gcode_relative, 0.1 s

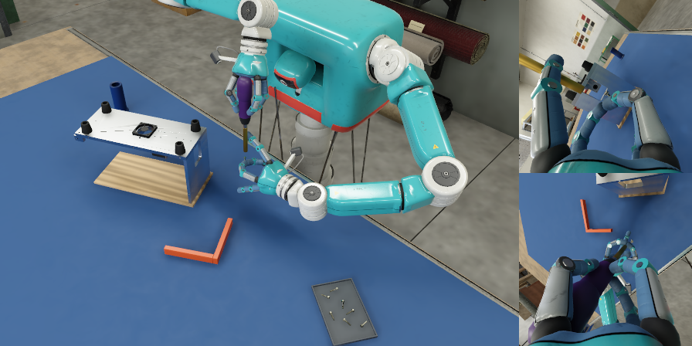R 421 118 281, 39 21 -90, -89 34 -31, 24, tips 0 -21 121, 16 0 118, 0 16 119, -21 0 120. L 429 118 127, 8 -100 0, -97 -8 -22, 0, tips 0 4 109, 76 0 122, 0 -5 111, -85 0 118. Base. Camera 1054 800 910, -53 -53 -66, -71 70 1

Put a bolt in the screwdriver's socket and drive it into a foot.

T1 G91 G1 X0.0 Y0.0 Z0.0 A0.0 B0.0 C0.0 S9.6
T2 G91 G1 X0.0 Y0.0 Z0.0 A0.0 B0.0 C0.0 S0.1
T2 M100 (thumb) 0.0 0.8 1.5
T2 M100 (middle) 0.0 1.2 -0.8
